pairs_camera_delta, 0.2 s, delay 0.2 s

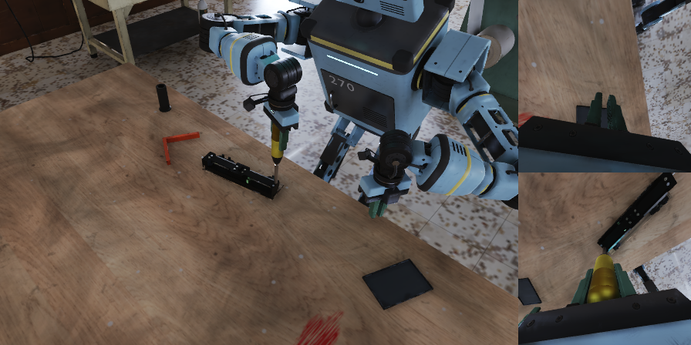R 55 -86 1072, -1 73 69, -43 -62 65, 35. L 303 102 1001, 0 73 69, 96 -19 20, 11. Base. Camera 879, 1 -73 -68

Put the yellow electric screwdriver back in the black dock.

R: position x=+0 y=-9 z=-8 grip=-10 | L: position x=+0 y=+0 z=+0 | base forward=+0 left=+0 turn_left=+0.0
